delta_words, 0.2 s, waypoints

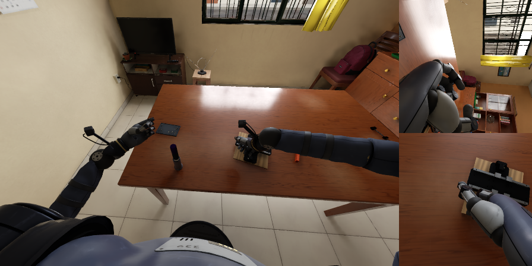R 183 557 334, -45 88 -16, 44 38 81, 0, tips 64 95 80, 23 80 105, 4 84 111, -13 78 105, -32 68 91. L -183 371 377, 87 -43 24, 3 -45 -89, 15, tips 17 -25 106, 17 -68 108, 6 -43 74, -10 -40 66, -21 -39 59. Base. Head 9 50. Camera 696, 0 77 64, 100 0 0

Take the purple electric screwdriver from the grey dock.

R left 79 up 3 away 22 tipaway 8 ccw 4 tipleft 26t500500500i499500500m500499500r500500500l499499499 L right 0 tipaway 0 open 1t500500500i500501500m500500500r500500500l500500500 B500500500 E500500
